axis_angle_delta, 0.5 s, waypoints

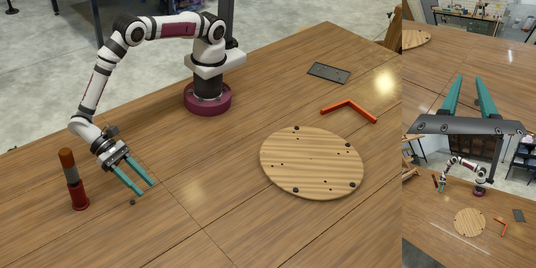R 254 -409 59, 85 26 -46, 29 -96 0, 32. Camera 895 -709 867, -59 45 -67, 60 80 1

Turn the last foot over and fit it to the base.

position: -2.2 -3.3 -3.2; rotation: 0.14 -0.61 -0.78 8.6
